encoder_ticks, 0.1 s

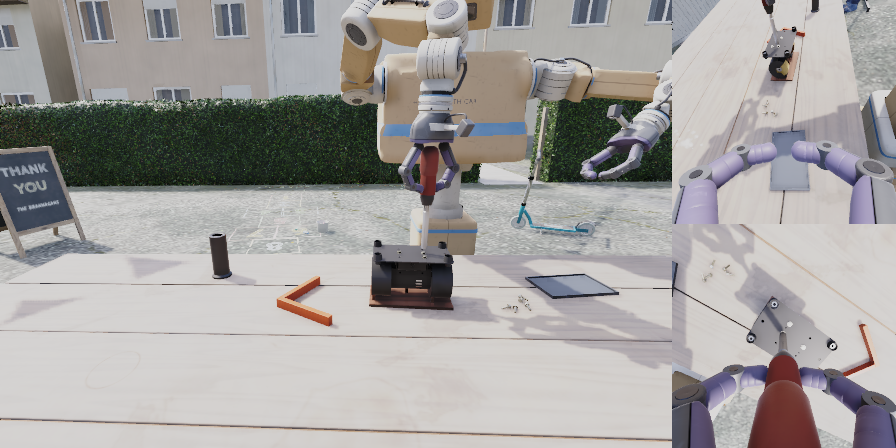R joints 116 0 -127 67 -67 36 -143, 473 -142 226, 0 -4 -100, 49 -87 3, 23, tips 0 -21 130, 0 19 130. L joints 63 74 -61 122 -51 14 147, 372 226 234, 24 -71 -66, -97 -18 -16, 12, tips 0 15 130, 0 -14 130. Torso joints 508. Base. Camera 1153 -273 366, -96 -6 -28, -6 100 -2
3370,2043,608,2813,1281,2458,419,23,0,-21,130,0,19,130,2767,2887,1358,3441,1464,2210,3719,12,0,15,130,0,-14,130,508,0,0,2048

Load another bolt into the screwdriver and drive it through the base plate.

3404,2035,607,2804,1260,2497,405,9,0,-7,122,0,-3,117,2766,2888,1358,3442,1464,2210,3718,12,0,15,130,0,-13,131,508,0,0,2048
